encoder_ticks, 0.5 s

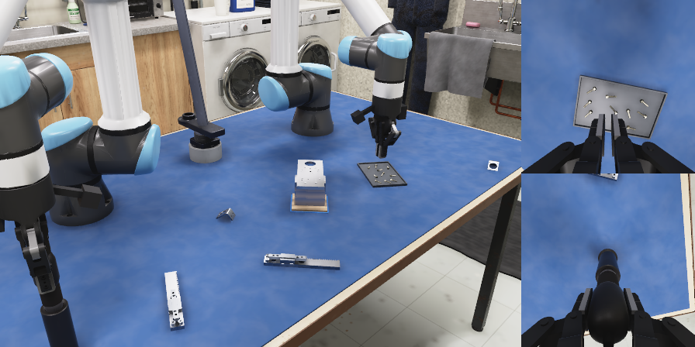R joints -42 2 114 116 90 -116, 500 -633 177, 0 0 -100, 96 -26 0, 35. L joints 3 1 130 131 90 69, 453 265 92, 0 0 -100, -91 40 0, 7. Camera 1119 -760 592, -68 59 -44, 66 75 -1
1574,2074,3340,3367,3071,723,35,2083,2055,3528,3533,3072,2836,7

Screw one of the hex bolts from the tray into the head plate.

1574,2074,3340,3367,3071,723,25,2083,2054,3537,3542,3071,3070,9
